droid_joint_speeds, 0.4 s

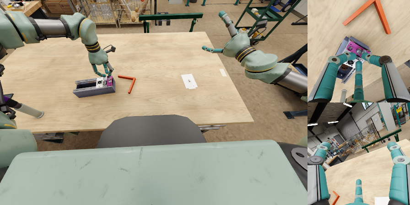R joints 57 77 -66 119 -16 -27 -97, 597 -335 315, 95 31 4, 17 -43 -89, 142, tips 0 -82 146, 71 41 146, -71 41 147. L joints 105 36 -120 84 -98 87 -93, 554 255 124, -5 1 -100, -34 -94 1, 16, tips 0 17 146, 13 -8 146, -14 -8 146. Torso joints 315. Base. Camera 92 -4 572, 49 -2 -87, -5 -100 0

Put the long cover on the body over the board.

[0.00, 0.00, 0.00, 0.00, 0.00, 0.00, 0.00, 0.00, 0.000, 0.000, 0.000, 0.000, 0.000, 0.000, 0.000, 0.000, 0.000, 0.05, 0.00, 0.00, 0.00, 0.01, 0.05, -0.03, 0.86, 0.000, 0.003, 0.000, 0.000, 0.000, 0.000, 0.000, 0.000, 0.000, 0.000, 0.000, 0.000, 0.000]
